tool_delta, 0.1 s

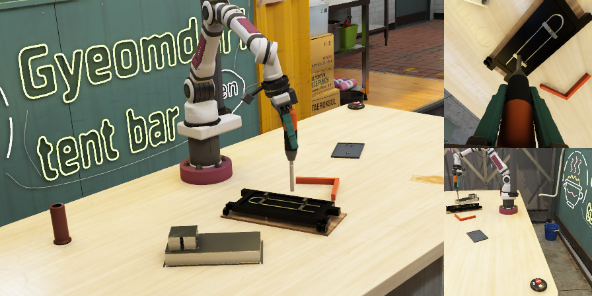R 145 525 1614, 23 97 3, -13 0 99, 34. Camera 748, -2 31 95, 100 7 0

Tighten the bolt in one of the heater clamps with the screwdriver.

R479502509497500486490
